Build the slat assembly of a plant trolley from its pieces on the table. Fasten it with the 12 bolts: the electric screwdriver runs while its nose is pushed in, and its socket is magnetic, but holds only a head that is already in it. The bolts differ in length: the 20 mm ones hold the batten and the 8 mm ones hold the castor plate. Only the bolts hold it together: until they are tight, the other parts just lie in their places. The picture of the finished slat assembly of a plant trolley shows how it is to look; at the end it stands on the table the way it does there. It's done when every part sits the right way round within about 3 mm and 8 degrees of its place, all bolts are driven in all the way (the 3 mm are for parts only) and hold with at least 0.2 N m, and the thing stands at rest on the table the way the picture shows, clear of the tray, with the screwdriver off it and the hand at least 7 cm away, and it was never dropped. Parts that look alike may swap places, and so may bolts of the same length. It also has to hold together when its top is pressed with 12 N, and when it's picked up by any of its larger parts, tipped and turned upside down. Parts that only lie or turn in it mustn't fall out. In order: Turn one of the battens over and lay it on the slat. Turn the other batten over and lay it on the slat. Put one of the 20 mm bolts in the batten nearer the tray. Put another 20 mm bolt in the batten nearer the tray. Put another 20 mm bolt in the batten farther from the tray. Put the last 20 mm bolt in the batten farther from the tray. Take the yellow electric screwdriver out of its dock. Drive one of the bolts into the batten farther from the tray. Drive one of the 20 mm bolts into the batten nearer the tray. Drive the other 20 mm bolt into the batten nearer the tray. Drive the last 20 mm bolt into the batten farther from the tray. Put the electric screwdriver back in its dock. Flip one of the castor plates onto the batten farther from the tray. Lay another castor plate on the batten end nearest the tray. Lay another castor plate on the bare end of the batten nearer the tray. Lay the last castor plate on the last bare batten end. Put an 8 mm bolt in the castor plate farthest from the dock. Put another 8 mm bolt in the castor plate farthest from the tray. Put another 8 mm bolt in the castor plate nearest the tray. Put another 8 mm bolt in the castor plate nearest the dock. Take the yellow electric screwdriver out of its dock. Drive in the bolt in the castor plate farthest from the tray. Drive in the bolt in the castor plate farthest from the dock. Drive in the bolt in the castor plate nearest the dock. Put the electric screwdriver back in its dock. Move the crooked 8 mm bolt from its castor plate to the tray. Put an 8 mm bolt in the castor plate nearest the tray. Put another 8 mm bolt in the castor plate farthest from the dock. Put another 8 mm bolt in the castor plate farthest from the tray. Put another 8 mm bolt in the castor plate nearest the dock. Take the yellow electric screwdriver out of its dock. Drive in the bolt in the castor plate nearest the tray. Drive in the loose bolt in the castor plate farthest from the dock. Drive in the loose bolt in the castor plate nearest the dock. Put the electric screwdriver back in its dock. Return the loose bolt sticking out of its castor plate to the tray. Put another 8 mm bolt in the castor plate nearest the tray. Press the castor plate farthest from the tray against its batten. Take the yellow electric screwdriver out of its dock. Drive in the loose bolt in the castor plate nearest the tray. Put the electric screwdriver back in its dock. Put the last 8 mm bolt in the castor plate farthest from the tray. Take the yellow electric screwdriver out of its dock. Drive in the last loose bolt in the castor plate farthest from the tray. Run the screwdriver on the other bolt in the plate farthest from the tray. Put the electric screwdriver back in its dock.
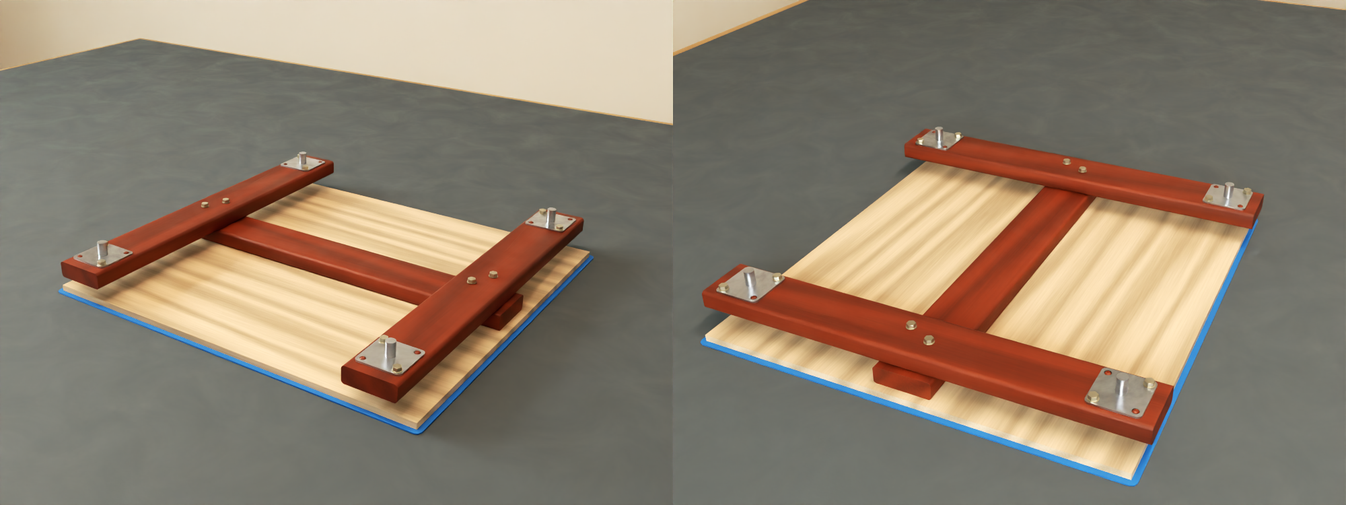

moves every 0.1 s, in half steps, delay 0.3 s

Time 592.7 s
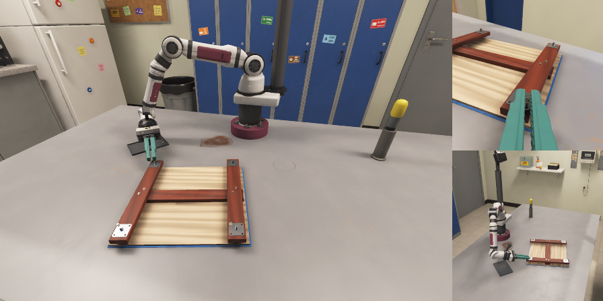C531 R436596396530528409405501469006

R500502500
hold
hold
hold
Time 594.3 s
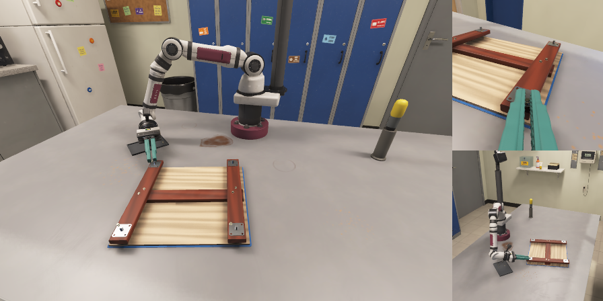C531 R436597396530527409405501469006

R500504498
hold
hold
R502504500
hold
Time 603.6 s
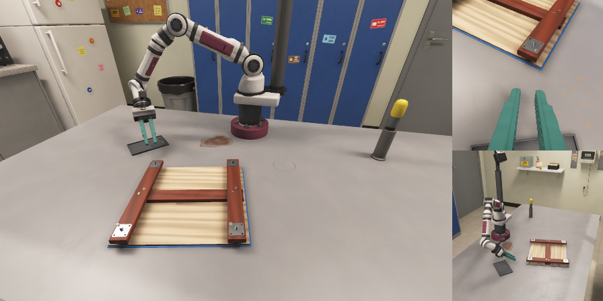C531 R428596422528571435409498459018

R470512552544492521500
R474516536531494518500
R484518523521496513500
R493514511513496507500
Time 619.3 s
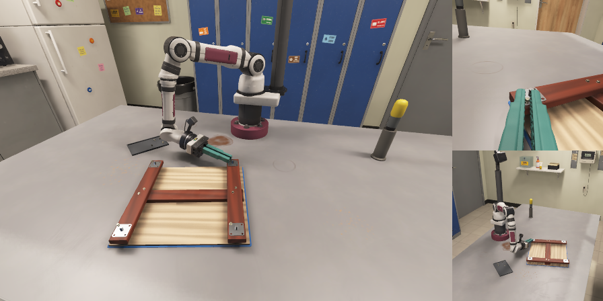C531 R502598396588520456455501411006

R502502500496500494500
R500502500498500494500
R500502502498500496500
R500502502498500496500
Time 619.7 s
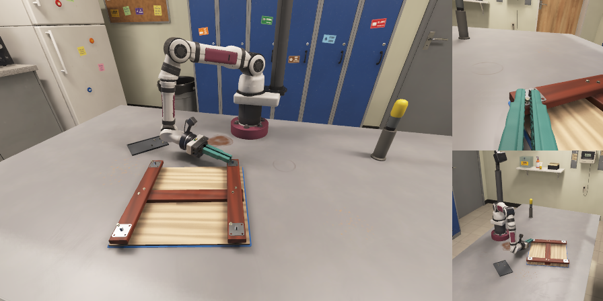C531 R501598396588517456455501411006

hold
hold
hold
hold
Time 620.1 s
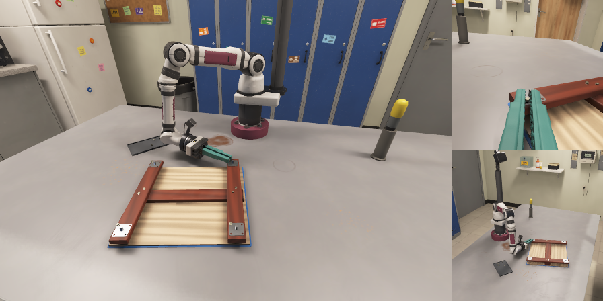C531 R501598396589513455455501411006

hold
hold
hold
R500502500
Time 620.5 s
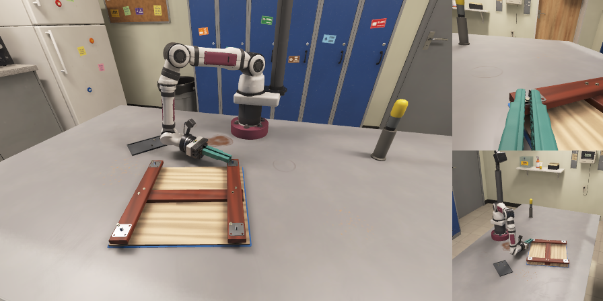C531 R501598396589513455455501411006

hold
hold
hold
R500502500500500502515
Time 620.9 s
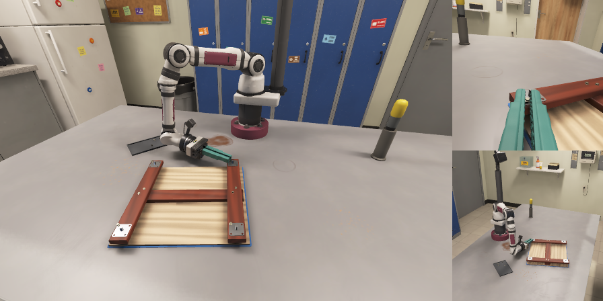C531 R501598396589513456455501411006

R500502500500500502506
hold
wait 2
R498496500
R494492502
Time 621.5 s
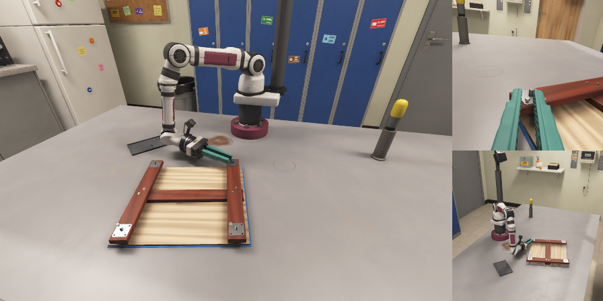C531 R501598396589513456455501411020

R486486507502500502500
R475484514502500504500
R463486521502500506505
R457490523503500508500
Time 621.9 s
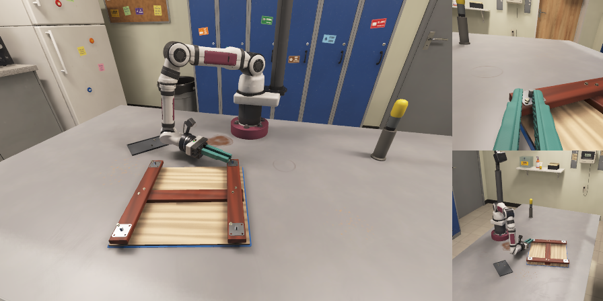C531 R501597397589514456455500411012

R463494519502500506500
R477498512502500504497
R488500507
hold
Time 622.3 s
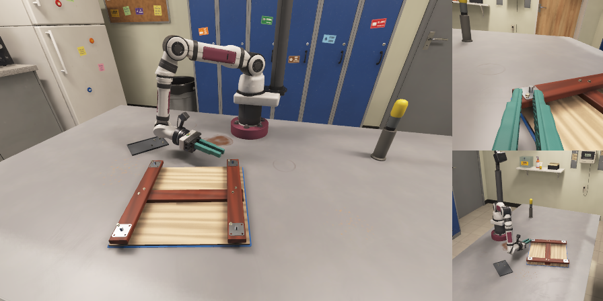C531 R494594401588518456455500411017

hold
hold
hold
hold
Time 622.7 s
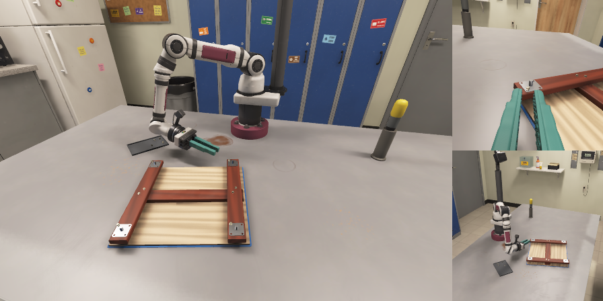C531 R490594402587520456455500411014

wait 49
R502498498500498500513
R507496491500496500500
R519494485500494502526
R534490476500488504500
R548486469500482504513
R565482459498478506500
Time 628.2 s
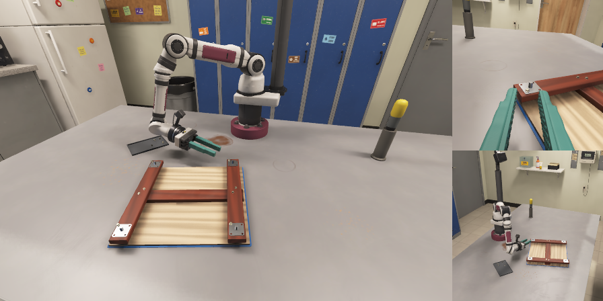C531 R492593401588521458457500410040

R581478454499476508513
R593476454499474508500
R599476457498472506500
R604476465498472506500
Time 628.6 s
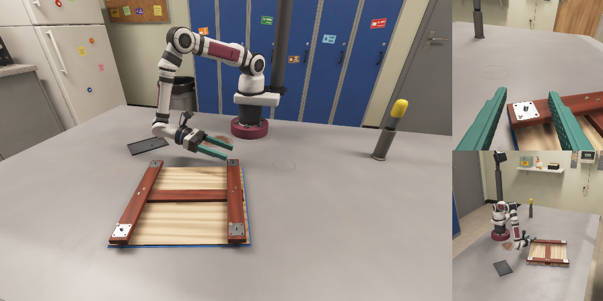C531 R506590392593525473472498404066

R608476473498472506500
R607478479498474506500
R603480481498474506500
R601480485498474506500
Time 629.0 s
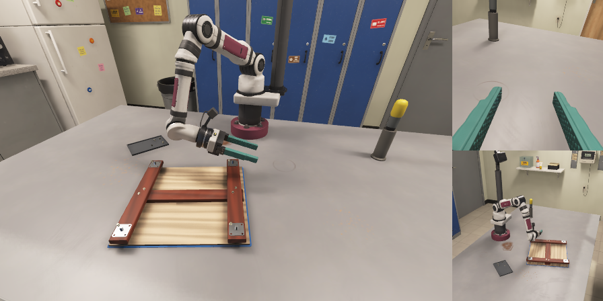C531 R528585384595531493493497400066

R603482489498476506500
R608486495498476506500
R610488498498476506500
R610486500498476506500
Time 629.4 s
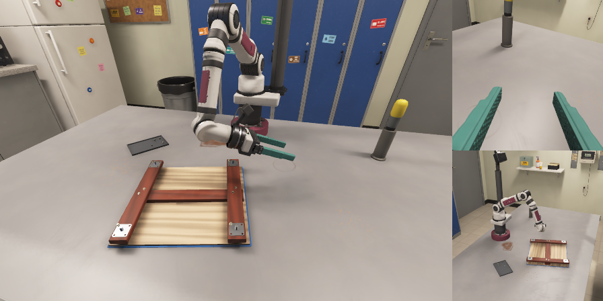C531 R547581381593535509511496401066

R609486507498476504500
R607488517498476504500
R606488525498478506500
R604488529498478506500
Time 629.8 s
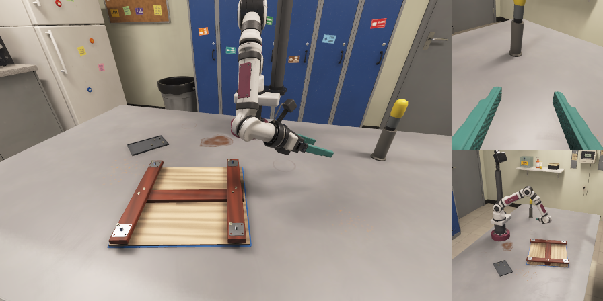C531 R571578381588540526530497405066

R604486531498478504500
R603490533498478504500
R599492535498478506500
R595496544498478506500
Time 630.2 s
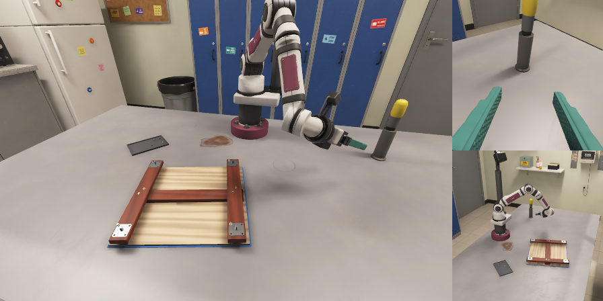C531 R593576386580545541546498411066

R590496550500480504500
R577496545500484504500
R563496536498488502500
R542496523498492500500
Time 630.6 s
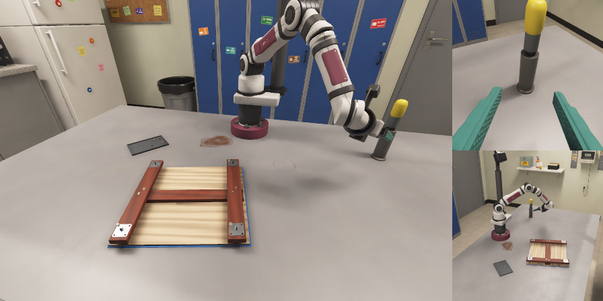C531 R614575395569549553561500421066

R523498514500494500500
R511498507
R506500502
R502500500500500500500
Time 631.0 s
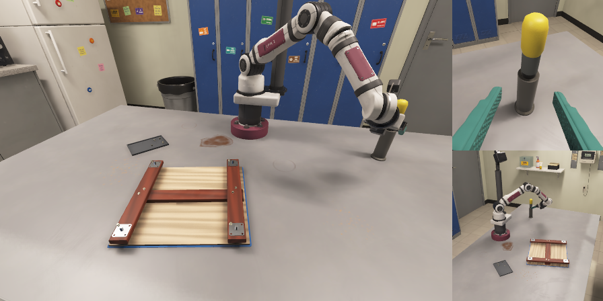C531 R626574401563551559568500427066

hold
hold
hold
hold
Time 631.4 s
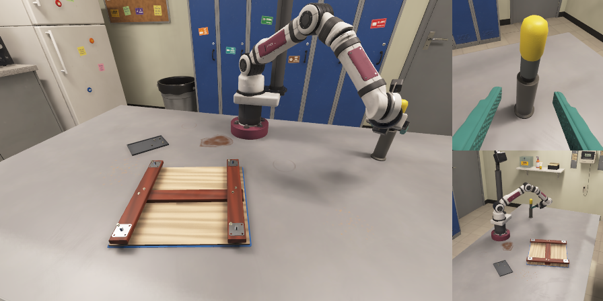C531 R627574402563551559569501427066

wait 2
R500500500500500500492
R504502502
R511504507500500500490
R519506517
R528510526
R534510534
R535508536
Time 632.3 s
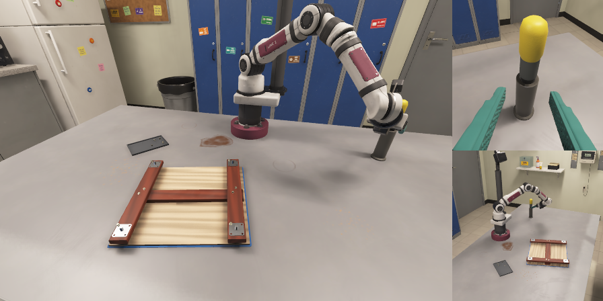C531 R628574403562551559569501427056

R530504532502500498500
R526502526
R519500519
R513500511
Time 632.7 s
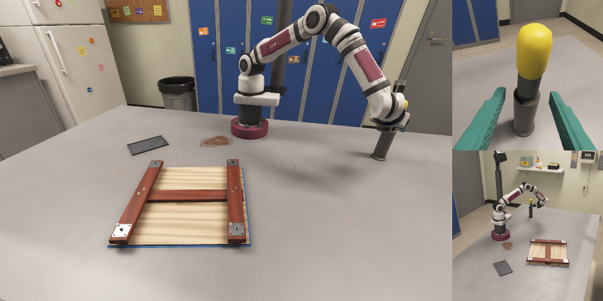C531 R636576411563550560569501427056

R506500506
hold
hold
R500500500500500500460
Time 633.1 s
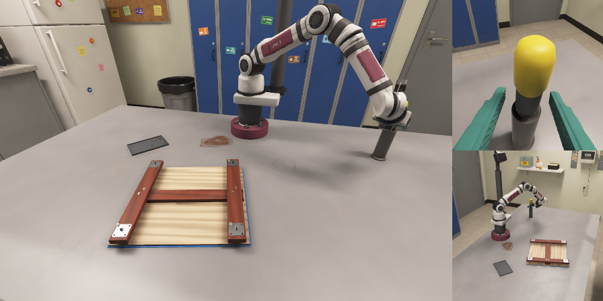C531 R639577414563550560569501427056

R500500500500500500460
R500500500500500500460
R500500500500500500460
R500500500500500500461
hold
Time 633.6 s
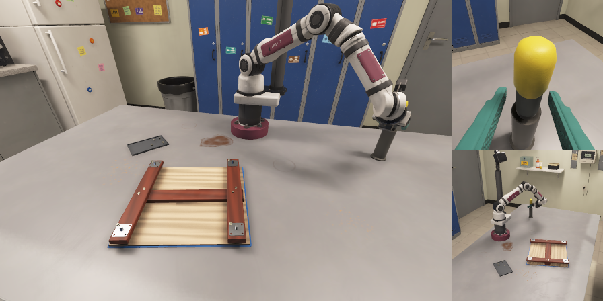C531 R639577414563550560569501427039

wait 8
R500500500
R500494500
R500486500
R500472500
R502460500
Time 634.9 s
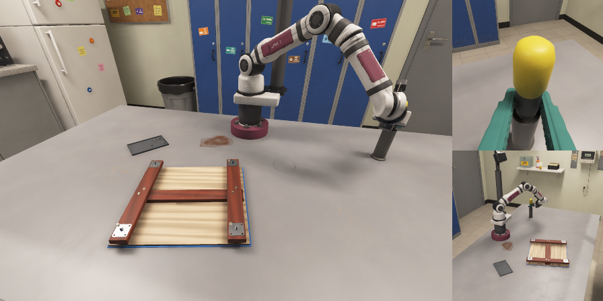C531 R639576414563550560569501427029

R502446498500500500500
R500434498
R500426498
R502422496
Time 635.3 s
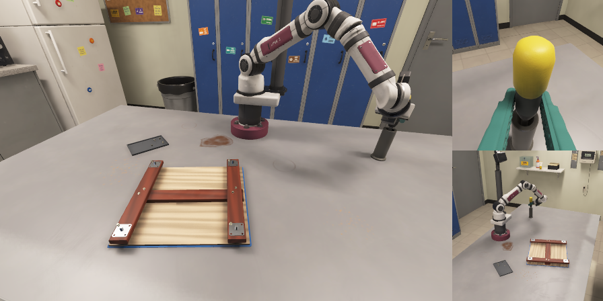C531 R639568413563550560568501427029

R500424496
R496430496500502500500
R483440489500506500500
R468452478502510498500
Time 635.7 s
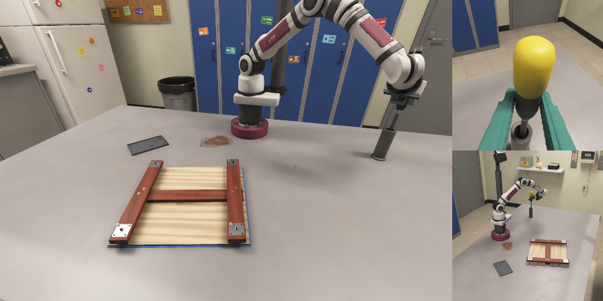C531 R639552413563550559568501427029

R452468465502516498500
R437480456500520500500
R422490449500524502500
R412500446500526502500
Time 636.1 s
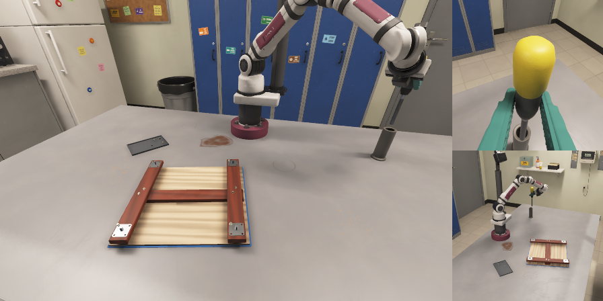C531 R633542408568550554562500422029

R410508444500528500500
R412512442500530502500
R410512442500530502500
R406512442500530502500
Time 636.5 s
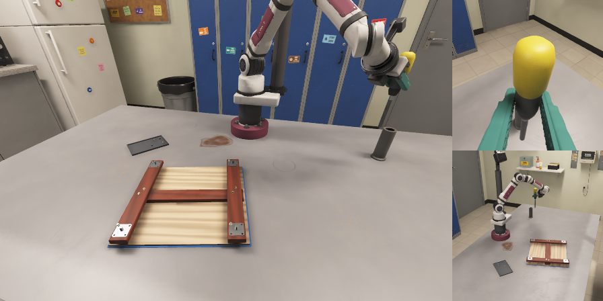C531 R617541399576550542548500412029

R406510440500530502500
R407512436500530502500
R409514436500528500500
R410518438500528500500
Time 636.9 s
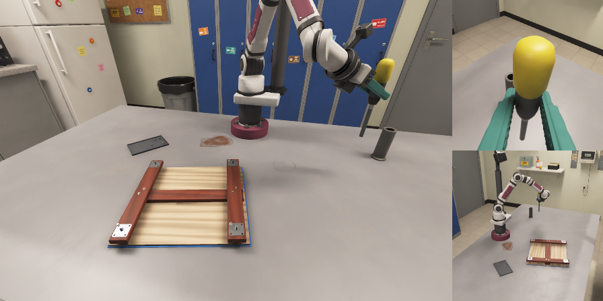C531 R595543385584550522524501403029

R410516440500530502500
R410512440500532502500
R408512440500532502500
R408516440500530502500
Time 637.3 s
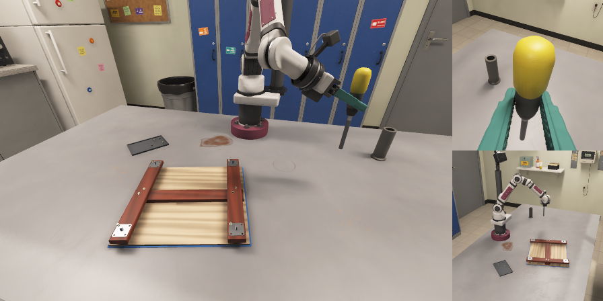C531 R576546372587549504504501400029

R406520440498530502500
R404522438498530500500
R403520434500532500500
R403518432500532502500
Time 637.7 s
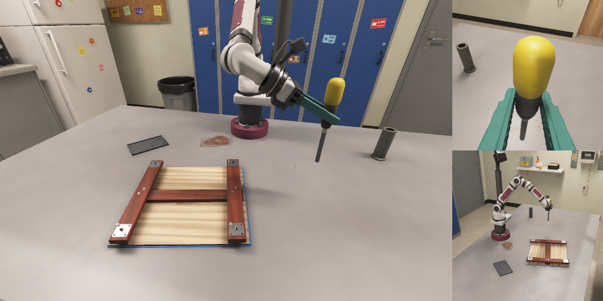C531 R556549359585550485482501402029

R403520434500532502500
R403522436498532500500
R400522439498532502500
R398522441500532502500
